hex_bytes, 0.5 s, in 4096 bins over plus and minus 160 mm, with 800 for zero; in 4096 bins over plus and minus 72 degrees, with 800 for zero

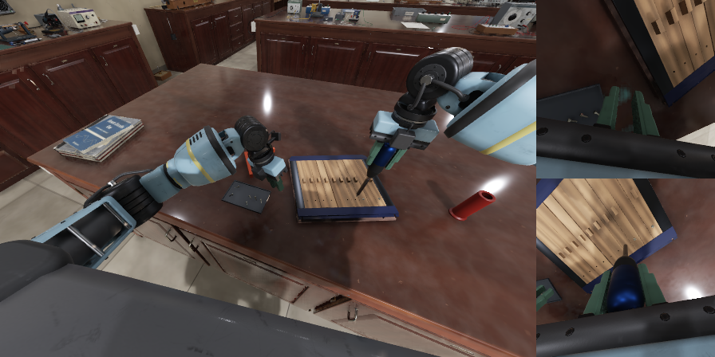R 290 326 335, -1 100 -1, 93 1 -36, 35. L 29 457 359, 34 94 -4, 68 -28 -68, 19. Base. Head 12 50. Camera 522, 0 76 65, 100 0 0

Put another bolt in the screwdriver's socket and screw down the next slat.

800800800800800800C6261075D7998B3678DC1D2C800800800800800
